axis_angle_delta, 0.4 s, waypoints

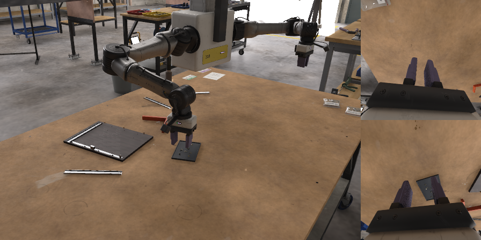R 387 -574 119, 0 0 -100, -94 -35 0, 44. L 430 290 249, 1 0 -100, 0 -100 0, 20. Base. Camera 1093 -1354 705, -61 67 -43, 73 68 2

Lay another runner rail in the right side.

right position: -7.0 -8.7 0.0; rotation: -0.01 0.00 -1.00 28.1
left position: 0.0 0.0 0.0
base: 0.0 0.0 0.0
